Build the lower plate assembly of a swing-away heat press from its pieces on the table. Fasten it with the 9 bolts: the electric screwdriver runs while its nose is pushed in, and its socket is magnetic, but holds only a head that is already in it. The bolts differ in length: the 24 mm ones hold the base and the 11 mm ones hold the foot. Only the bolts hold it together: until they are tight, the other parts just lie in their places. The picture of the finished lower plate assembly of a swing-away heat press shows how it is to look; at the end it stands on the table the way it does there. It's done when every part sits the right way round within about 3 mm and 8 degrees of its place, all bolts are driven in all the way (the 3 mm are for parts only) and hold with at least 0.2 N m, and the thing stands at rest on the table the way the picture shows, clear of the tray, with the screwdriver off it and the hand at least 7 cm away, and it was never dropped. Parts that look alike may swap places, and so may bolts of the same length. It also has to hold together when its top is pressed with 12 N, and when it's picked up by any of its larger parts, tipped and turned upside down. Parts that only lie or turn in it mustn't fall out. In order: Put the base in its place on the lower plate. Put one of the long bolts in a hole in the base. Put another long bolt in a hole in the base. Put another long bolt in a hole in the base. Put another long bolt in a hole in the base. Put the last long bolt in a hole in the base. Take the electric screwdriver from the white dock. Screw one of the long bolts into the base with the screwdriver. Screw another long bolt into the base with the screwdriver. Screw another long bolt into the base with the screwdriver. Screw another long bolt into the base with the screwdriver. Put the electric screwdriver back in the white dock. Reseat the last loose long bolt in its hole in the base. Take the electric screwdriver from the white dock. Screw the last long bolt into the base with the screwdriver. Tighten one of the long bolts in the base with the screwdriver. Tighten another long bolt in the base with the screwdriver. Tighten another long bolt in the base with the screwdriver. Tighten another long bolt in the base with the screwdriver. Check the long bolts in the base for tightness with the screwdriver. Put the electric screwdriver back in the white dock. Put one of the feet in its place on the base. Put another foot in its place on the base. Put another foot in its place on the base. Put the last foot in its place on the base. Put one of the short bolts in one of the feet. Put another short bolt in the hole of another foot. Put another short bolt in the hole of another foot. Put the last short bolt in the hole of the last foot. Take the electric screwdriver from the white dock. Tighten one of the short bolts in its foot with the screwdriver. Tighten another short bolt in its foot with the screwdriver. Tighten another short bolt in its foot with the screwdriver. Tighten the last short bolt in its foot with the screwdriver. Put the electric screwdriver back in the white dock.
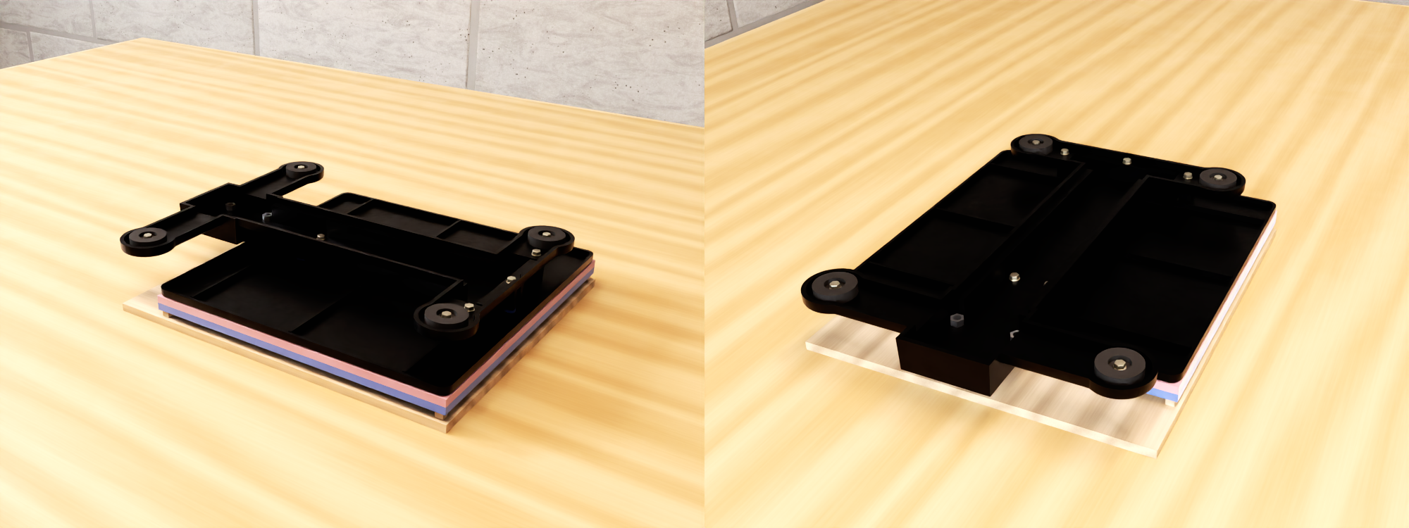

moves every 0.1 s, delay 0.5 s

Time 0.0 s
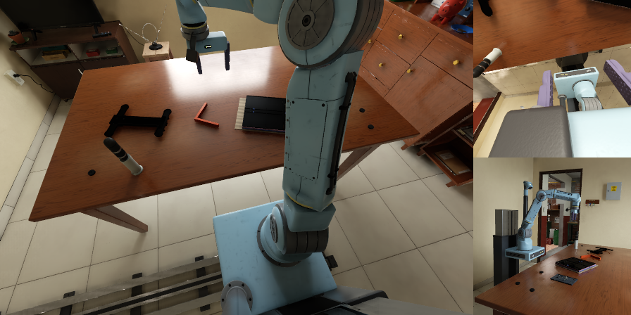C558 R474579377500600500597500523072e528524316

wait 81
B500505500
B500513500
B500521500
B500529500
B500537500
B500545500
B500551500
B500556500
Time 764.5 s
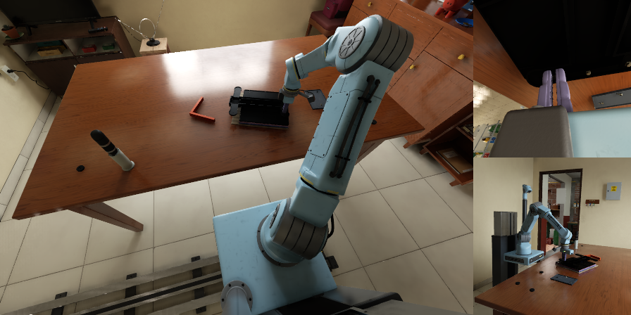C558 R555644405499600497514503599006e566546340

hold
hold
hold
R500499500
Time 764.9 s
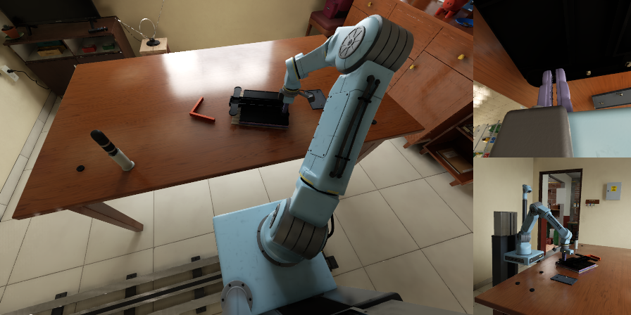C558 R555644405499600497514503599006e566546340

R500498500
R500498500
R500497500
R500497500
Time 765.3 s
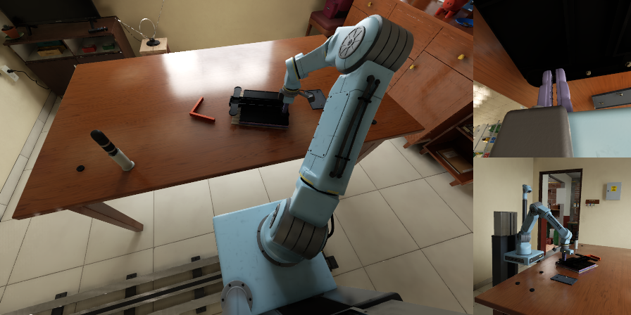C558 R555644405499600497514503599006e566546340

R500497500500495500500
R501497499500488499500
R501497499500484499500
R501498499500483500500
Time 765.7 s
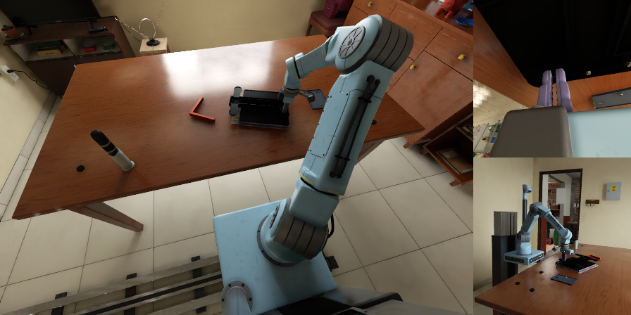C558 R555644405499600497514503599006e566545340

R501498500500492500500
R500498500500506500500
R500497500501515500500
R499497500501517499500
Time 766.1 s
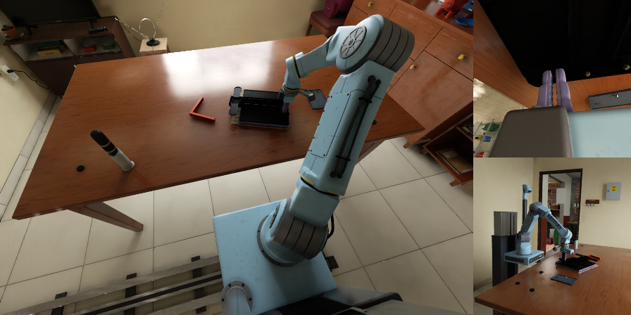C558 R555644405500600497500503600006e567546340

R500497500500518499500
R500498500499518500500
R500498500500518500500
R500497500500517499500
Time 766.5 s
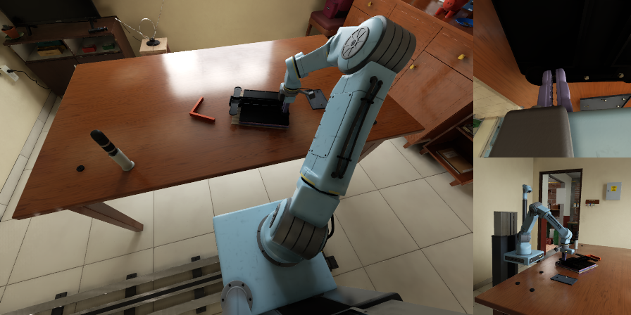C558 R555644405499600497499503600006e567546340

R500497500500508499500
R500498500500494500500
R501498499500485500500
R501497499500483500500
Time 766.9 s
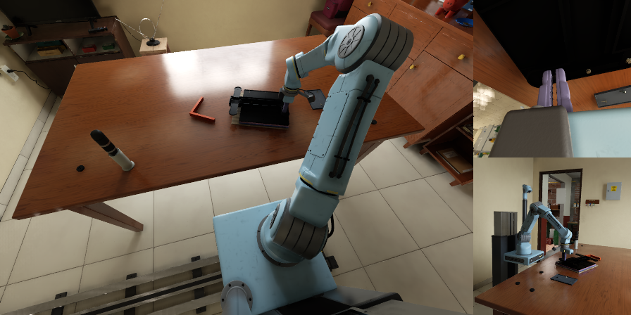C558 R555644405499600497525504597006e565545340

R501497499500483500500
R501498499500482500500
R501498499500482500500
R501498499500483500500
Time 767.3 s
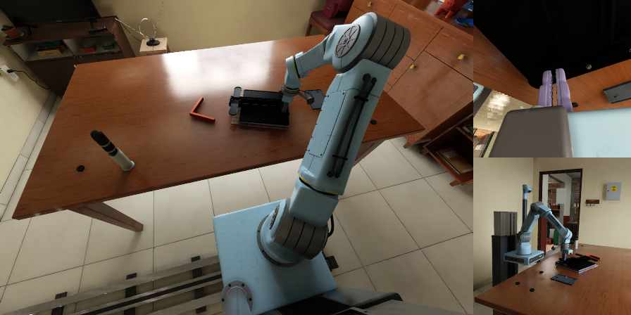C558 R555644405499600497525503597006e564545340

R501498499500492499500
R500498500500506499500
R500497500500515500500
R500497500500517500500
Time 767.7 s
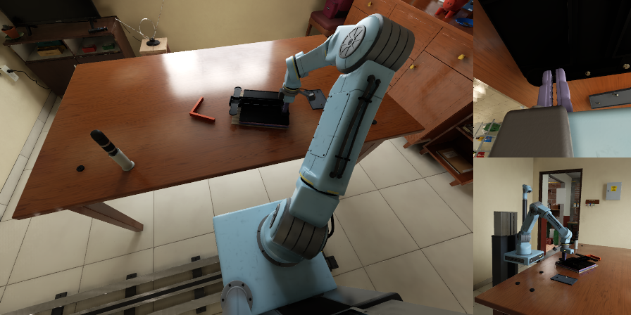C558 R555643405500600497503503600006e567545340

R500498500500518500500
R500498500500518499500
R500497500500517499500
R499497500500517499500e498498499
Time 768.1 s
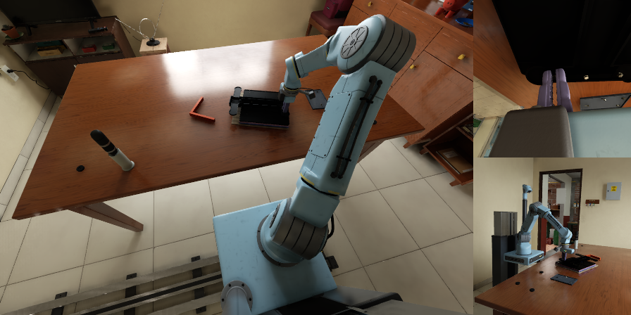C558 R555643405500600496499504600006e566545340

R500498500500509500500
R500498499500495500500
R501498499500485500500
R501497499500482500500
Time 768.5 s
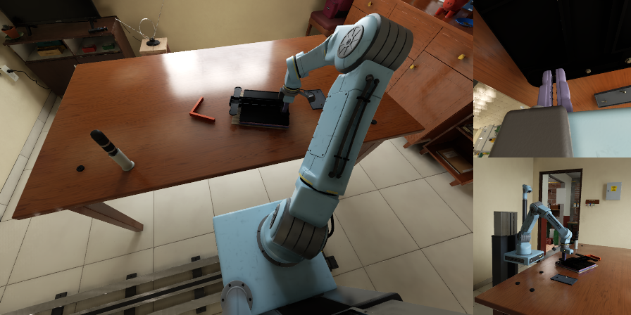C558 R555643405499600497528503596006e564545340

R501498499500487500500
hold
R500498500
hold
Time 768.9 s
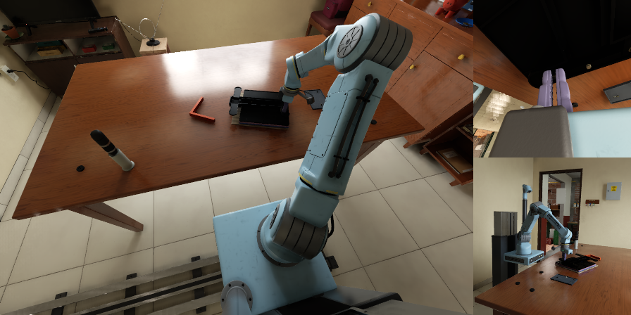C558 R555643405499600497529503596006e565545340

hold
hold
hold
hold
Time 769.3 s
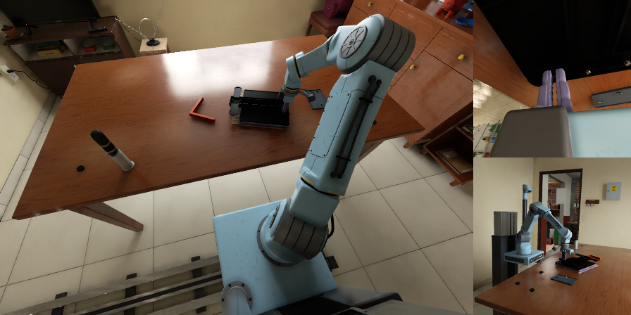C558 R555643405499600497514503599006e566545340

hold
hold
hold
hold
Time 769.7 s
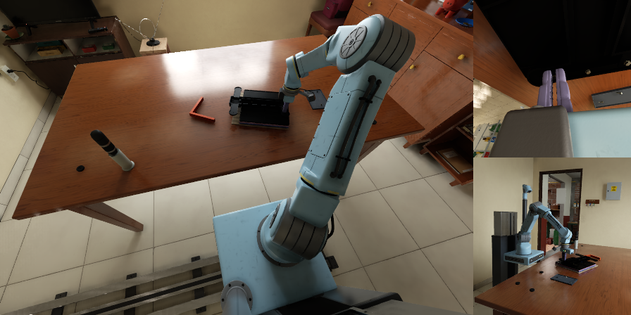C558 R555643405499600497514503599006e566545340

hold
hold
hold
hold
